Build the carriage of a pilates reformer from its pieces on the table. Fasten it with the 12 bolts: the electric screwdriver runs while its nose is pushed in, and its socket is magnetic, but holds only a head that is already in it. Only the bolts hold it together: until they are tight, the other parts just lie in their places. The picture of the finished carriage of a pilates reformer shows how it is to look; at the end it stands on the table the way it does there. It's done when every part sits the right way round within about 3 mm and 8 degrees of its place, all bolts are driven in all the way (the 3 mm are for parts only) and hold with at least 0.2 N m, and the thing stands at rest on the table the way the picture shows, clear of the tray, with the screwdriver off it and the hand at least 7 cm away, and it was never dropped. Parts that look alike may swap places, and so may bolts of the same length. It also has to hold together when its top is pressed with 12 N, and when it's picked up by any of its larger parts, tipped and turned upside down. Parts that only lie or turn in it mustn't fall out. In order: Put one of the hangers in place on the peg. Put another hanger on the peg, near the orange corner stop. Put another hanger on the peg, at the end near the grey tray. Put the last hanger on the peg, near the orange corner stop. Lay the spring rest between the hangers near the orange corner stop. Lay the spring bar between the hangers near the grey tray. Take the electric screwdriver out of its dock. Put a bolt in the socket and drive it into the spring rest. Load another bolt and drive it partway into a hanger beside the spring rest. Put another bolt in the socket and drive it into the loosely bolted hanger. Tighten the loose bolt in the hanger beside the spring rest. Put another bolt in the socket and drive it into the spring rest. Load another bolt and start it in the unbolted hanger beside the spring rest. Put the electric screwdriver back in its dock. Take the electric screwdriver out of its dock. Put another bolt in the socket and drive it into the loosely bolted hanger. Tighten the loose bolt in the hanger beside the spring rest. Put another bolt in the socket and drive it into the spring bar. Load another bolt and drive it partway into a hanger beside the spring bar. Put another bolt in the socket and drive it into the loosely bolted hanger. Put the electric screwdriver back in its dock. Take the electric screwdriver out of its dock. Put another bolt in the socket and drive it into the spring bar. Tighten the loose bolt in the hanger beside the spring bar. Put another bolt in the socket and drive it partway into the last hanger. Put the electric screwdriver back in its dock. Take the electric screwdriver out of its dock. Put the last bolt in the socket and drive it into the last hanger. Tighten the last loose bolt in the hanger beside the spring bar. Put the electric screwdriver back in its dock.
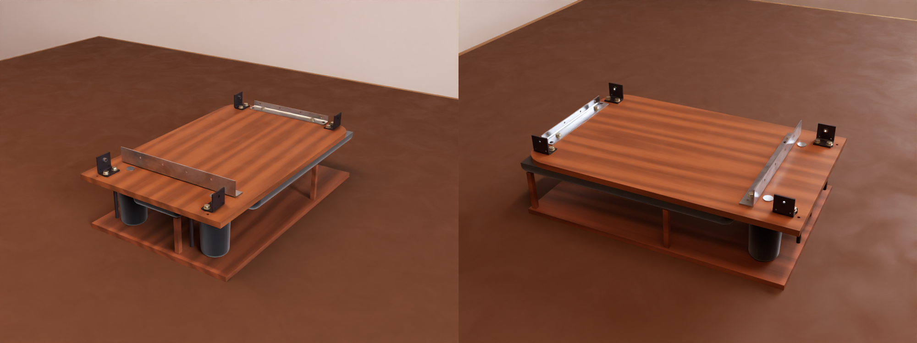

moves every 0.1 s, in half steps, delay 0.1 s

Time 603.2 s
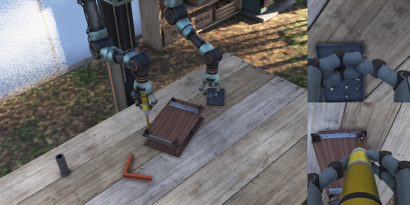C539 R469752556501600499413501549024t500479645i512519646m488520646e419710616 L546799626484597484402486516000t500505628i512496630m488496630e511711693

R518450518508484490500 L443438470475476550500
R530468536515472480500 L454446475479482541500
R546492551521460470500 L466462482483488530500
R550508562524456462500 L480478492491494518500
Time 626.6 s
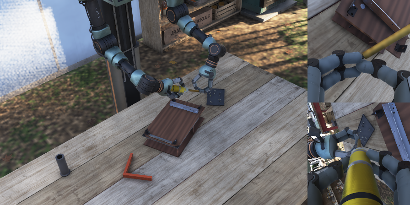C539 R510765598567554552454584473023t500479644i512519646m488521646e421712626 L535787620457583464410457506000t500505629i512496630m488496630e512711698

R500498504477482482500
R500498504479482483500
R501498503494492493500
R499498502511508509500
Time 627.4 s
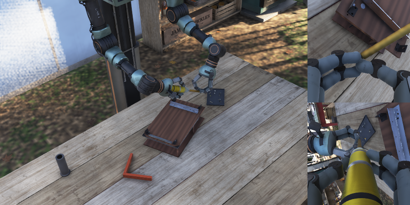C539 R510766598567553552453584473023t500479644i512519646m488521646e422712626 L535787620457583464410457506000t500505629i512495630m488496630e512711698

R501498503527520520500
R499498502527522520500
R499498502526522521500
R499498502526520521500
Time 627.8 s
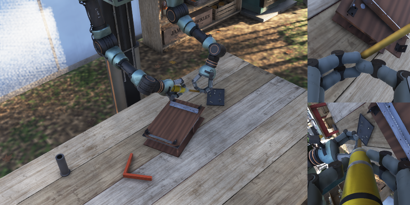C539 R510766598567554552438579498023t500479644i512519646m488521646e422712626 L535787620457583464410457506000t500505629i512495630m488496630e512711698

R499496502527520520500
R499498502525520519500
R499498502524522521500
R499498502524522521500
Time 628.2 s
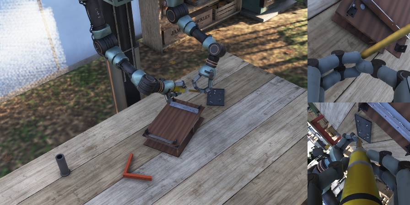C539 R510766598566554552429566522023t500479644i512519646m488521646e422712626 L535787620457583464410457506000t500505629i512495630m488496630e512711698

R498498504525520519500
R499498502525520519500
R499496502525520519500
R499496502525520519500
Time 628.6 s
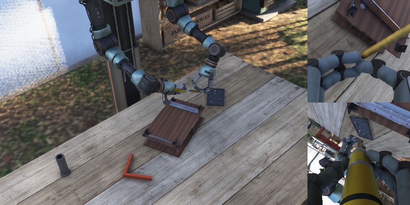C539 R510766598566555551425549545023t500479644i512519646m488521646e422712626 L535787620457583464410457506000t500505629i512495630m488496630e512711698

R499496502518514514500 Li500503498
R497496501
R493492497493496495500
R488488493482486486500
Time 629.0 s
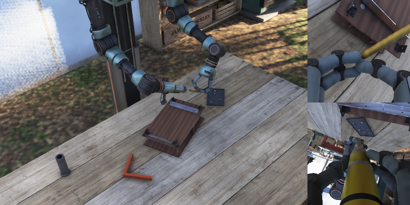C539 R510766598566555551426538555023t500479644i512519646m488520646e422712626 L534787619457583464410456506000t500505629i512495630m488496630e512711698

R486486492478480480500 Li500502499
R486486492478480480500
R485486489476480479500
R485488489475480481500 L499500502
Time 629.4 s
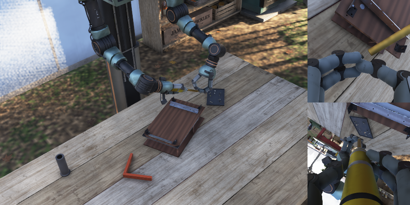C539 R508763596566554552426556537023t500479644i512519646m488521646e419712625 L534787619457583464410457506000t500505629i512495630m488496630e512711698

R489490495484486487500
hold
R499496502498500499500
hold
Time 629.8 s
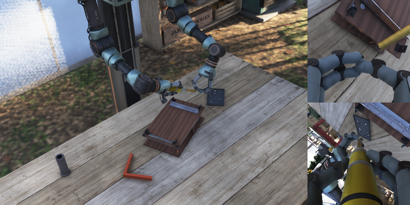C539 R506762595566554552428565525023t500479644i512519646m488521646e418712624 L534788619457583464410457506000t500505629i512495630m488496630e512711698

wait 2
L497498501
hold
R497496501499498497500
R497496501494492493500
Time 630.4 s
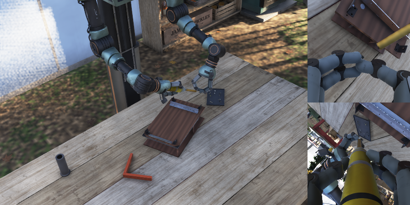C539 R506762595567554552428565524023t500479644i512519646m488521646e418712624 L534788619457583464410457506000t500505629i512495630m488496630e512711698

R496494500489488491500
R496494500485486489500
R497494501486486488500
R497492501487488488500
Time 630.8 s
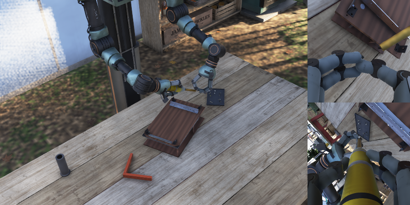C539 R506761595566554553432573511023t500479644i512519646m488521646e418712624 L534788619457583464410457506000t500505629i512495630m488496630e512711698

R497494501490492492500
R497496501
hold
hold
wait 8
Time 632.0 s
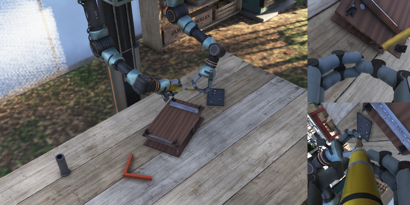C539 R505761595566553553435575505023t500479644i512519646m488521646e418712624 L534788619457583464410457506000t500505629i512495630m488496630e512711698

hold
hold
hold
hold
hold
hold
hold
hold
hold
hold
hold
hold
hold
hold
hold
hold
hold
hold
hold
hold
hold
hold
hold
hold
hold
hold
hold
hold
hold
Rm500478491
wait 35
Ri500481493
hold
hold
hold
hold
hold
hold
hold
hold
hold
hold
hold
hold
hold
hold
hold
Rm500479492
R504502502500498500500
R512510503502496501500
R520512504503494503500
R520514504503494503500
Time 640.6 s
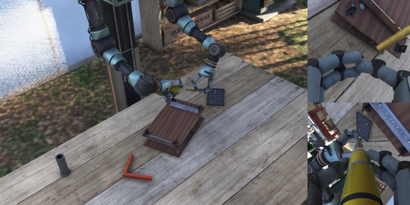C539 R507763595564553555434575505023t500479644i512519646m488521646e420711622 L534788619457583464410457506000t500505629i512495630m488496630e512711698

R517510505
R510506506 L499496502
R503502508
hold
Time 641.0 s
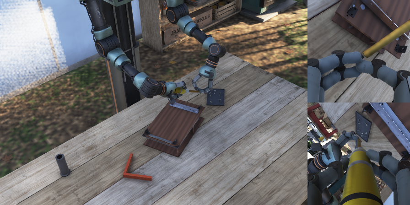C539 R511766596563553557433574504023t500479644i512519646m488521646e425710620 L534787619457583464410457506000t500505629i512495630m488496630e512711698

hold
hold
hold
hold
hold
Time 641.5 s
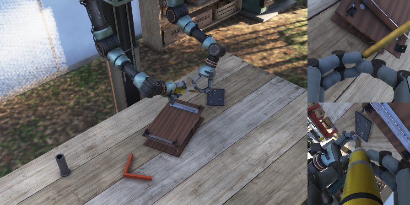C539 R511766596563553557433574504023t500479644i512519646m488521646e425710621 L534787619457583464410457506000t500505629i512495630m488496630e512711698

R497496501
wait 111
R499498502
R501498503
R501498503498498499500
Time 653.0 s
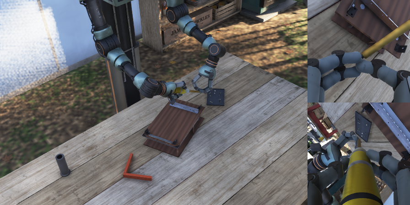C539 R511766596563553557433574504023t500479644i512519646m488521646e425710621 L534787619457583464410457506000t500505629i512495630m488496630e512711698

R500498504490492492500
R502500505483484484500
R500500504480482481500
R500498504478482480500
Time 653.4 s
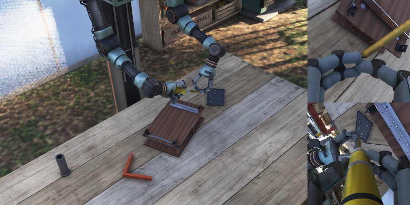C539 R511766596562553557441580490023t500479644i512519646m488521646e426710620 L535788620457583464410457506000t500505629i512495630m488496630e512711698

R498498504478482480500 Li500503499
R498498504478480480500
R498498504478480480500
R499498502478482480500
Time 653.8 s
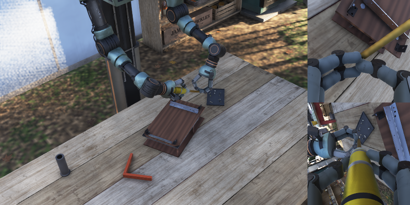C539 R511766597562554557456584468023t500480644i512519646m488521646e426710621 L534787620457583464410457506000t500505629i512495630m488496630e512711698

R498498504480482481500 Lm500502499
R498498504483484484500
R499498502498498499500
R499498502514514514500 L497498501
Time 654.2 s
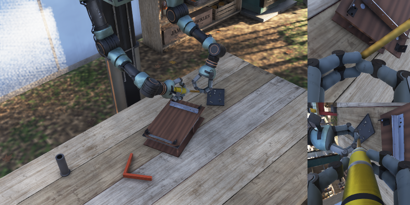C539 R511766597562554557467584457023t500480644i512519646m488521646e426710621 L535787620457583464410457506000t500505629i512495630m488496630e512711698

R498498504522520520500
R498498504523520523500
R499498502523520523500
R501498503525520523500
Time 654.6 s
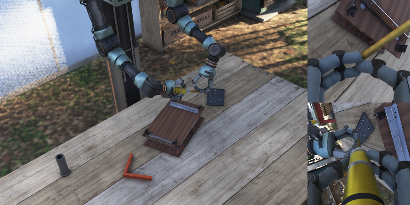C539 R511766597562554557449583477023t500480644i512519646m488521646e426710621 L534788620457583464410457506000t500505629i512495630m488496630e512711698

R499498502525520523500
R499498502524522521500
R499498502522520520500
R499498502523520523500
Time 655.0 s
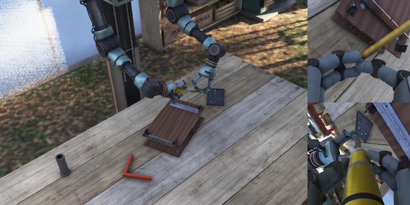C539 R511766596562553557434575502023t500480644i512519646m488521646e426710621 L534788620457583464410457506000t500505629i512495631m488496630e512711698

R501496503523520523500
R501496503524520521500
R501498503524520521500 L498498499
R501498503523520523500
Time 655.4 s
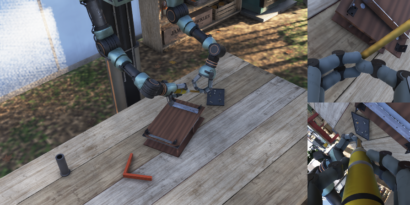C539 R512767596562553557425561525023t500480644i512519646m488521646e426710620 L535788620457583464410457506000t500504629i512495630m488496630e512711698

R501498503523520523500 L498496499
R501496503524520521500
R498498504524522521500 L496498500
R498498504522520520500 L496498500
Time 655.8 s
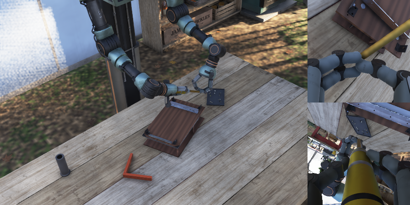C539 R512767596562553557422541547023t500480644i512519646m488521646e426710620 L535788620457583464410457506000t500504629i512495630m488496630e512711698

R499496502513512512500
R498494499504502502500 L498496499
R496492498490492492500
R495490496481484483500
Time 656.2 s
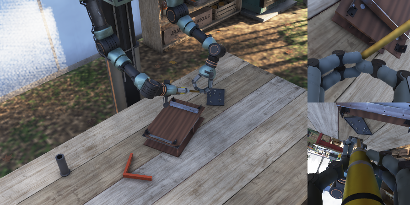C539 R511766596562553557422538550023t500479644i512519646m488521646e426710620 L534787619457583464410456506000t500505629i512496630m488496630e512711698

R490488494478480480500i500481492 L498498504
R487486490477480477500
R485486489477480477500
R486488492480482481500 L499500502
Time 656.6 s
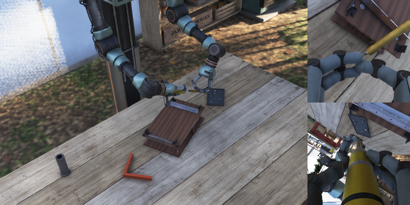C539 R509764594562553557424557530023t500480644i512519646m488521646e424710619 L534787619457583464410457506000t500505629i512497630m488496630e512711698

R492490494487490488500
R496494498495496496500
hold
hold
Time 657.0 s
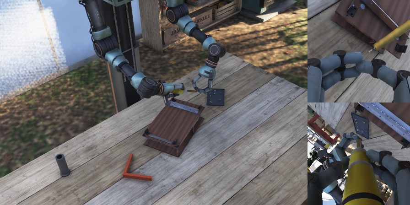C539 R508763593562553557425563522023t500480644i512519646m488521646e423710619 L534788619457583464410457506000t500505629i512497630m488496630e512711698

hold
hold
hold
hold
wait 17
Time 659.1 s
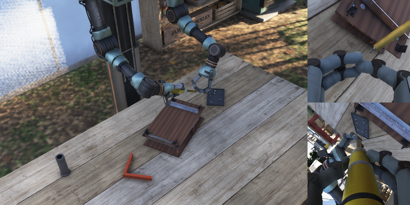C539 R508763593562553557425563522023t500480644i512519646m488521646e423710619 L534788619457583464410457506000t500505629i512497630m488496630e512711698

hold
hold
hold
hold
hold
hold
hold
hold
hold
hold
hold
hold
hold
hold
hold
Rm500478491
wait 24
R496486500499500502500 L501500503498506495500t500500499i500499500m500501500
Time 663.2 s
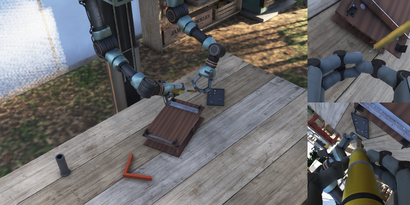C539 R508763593562553557425563522023t500480644i512519646m488521646e423710619 L534788619457583464410457506000t500505629i512497630m488496630e512711698

R493472497498500506500 L505504504494516489500t500503500i500496500m500497500
R477462482490500520500 L510512506491528479500t500506501i500493501m500494500
R455460462481502535500 L517518507488538471500t500507501i500493501m500493500
R440466445476506547500 L518520508485546468500
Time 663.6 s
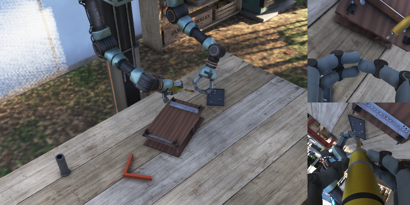C539 R503757589554566553417553519023t500480644i512519646m488521646e421711619 L537791620463587466408471527001t500510629i512491630m488491630e512711697

R433476436475510550500 L521522511487550464500t500502500
R432482433473516549500 L521522513488552465500
R434484434472520547500 L519522512490552466500
R435482437472524542500 L520520510491552468500
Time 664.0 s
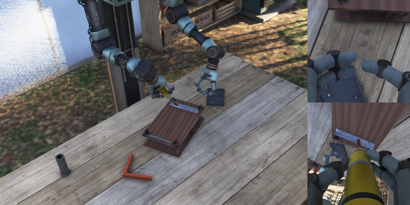C539 R488754574529590532405523522023t500479644i512519646m488521646e421710616 L542796622474592471422498562006t500512629i512489631m488489630e511711696

R435478438472528541500 L519520512493554469500
R434476440471530538500 L520518510493556469500
R437478442471532533500 L520516510495556470500
R452488454477528525500 L520514510497554471500
